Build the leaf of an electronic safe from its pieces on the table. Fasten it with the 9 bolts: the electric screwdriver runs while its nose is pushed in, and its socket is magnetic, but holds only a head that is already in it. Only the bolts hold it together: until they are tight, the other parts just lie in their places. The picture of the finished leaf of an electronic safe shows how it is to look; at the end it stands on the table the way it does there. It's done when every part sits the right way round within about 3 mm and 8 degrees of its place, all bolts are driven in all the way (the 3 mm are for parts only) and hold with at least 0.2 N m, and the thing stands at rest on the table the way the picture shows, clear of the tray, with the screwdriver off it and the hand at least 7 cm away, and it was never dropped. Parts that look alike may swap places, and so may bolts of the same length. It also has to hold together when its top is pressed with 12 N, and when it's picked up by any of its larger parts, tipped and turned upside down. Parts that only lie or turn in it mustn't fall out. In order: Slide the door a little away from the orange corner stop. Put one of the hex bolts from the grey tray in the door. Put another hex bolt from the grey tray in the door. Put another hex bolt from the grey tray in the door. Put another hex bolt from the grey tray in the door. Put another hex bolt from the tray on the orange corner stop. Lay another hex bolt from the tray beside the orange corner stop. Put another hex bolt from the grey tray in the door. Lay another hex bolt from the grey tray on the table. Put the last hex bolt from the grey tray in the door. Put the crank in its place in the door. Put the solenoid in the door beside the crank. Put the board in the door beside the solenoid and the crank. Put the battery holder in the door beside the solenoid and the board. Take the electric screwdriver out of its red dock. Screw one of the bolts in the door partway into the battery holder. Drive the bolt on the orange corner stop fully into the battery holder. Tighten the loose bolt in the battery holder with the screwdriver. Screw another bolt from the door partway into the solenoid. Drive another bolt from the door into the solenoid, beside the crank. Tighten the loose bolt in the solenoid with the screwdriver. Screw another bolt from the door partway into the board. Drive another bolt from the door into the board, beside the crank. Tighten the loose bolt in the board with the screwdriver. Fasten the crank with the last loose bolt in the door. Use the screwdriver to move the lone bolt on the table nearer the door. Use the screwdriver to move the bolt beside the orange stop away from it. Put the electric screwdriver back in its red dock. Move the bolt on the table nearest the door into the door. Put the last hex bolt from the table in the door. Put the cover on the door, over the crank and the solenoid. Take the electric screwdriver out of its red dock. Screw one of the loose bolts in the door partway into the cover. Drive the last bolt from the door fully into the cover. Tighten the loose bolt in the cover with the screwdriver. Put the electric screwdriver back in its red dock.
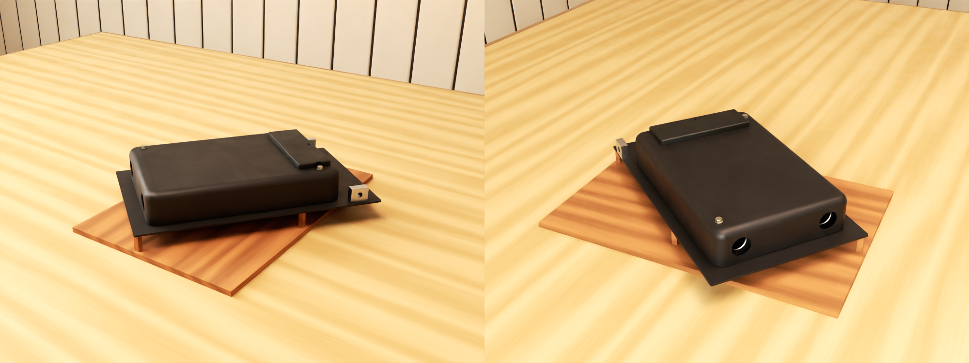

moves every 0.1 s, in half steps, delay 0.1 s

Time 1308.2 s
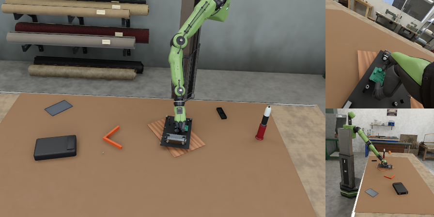C537 R542791589517599498494499400024t517520606i516574607m506544566r490542559e529690662

R500500502500498500500
hold
hold
Rt499503499
hold
